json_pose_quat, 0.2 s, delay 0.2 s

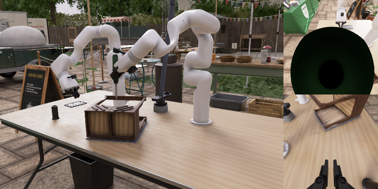R 373 -438 144, -1 71 -70, 100 -5 -6, 12. L 479 44 334, 1 -78 -63, -100 -1 -1, 29. Camera 1466 958 544, -77 -59 -23, -60 80 -3
{"right": {"position": [0.373, -0.438, 0.144], "rotation": [0.288, -0.676, -0.627, -0.259], "gripper": 0.012}, "left": {"position": [0.479, 0.044, 0.334], "rotation": [0.301, 0.640, -0.637, 0.307], "gripper": 0.029}}

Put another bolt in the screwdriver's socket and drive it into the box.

{"right": {"position": [0.322, -0.523, 0.126], "rotation": [0.179, -0.725, -0.650, -0.142]}, "left": {"position": [0.479, 0.132, 0.326], "rotation": [0.298, 0.653, -0.624, 0.308], "gripper": 0.000}}
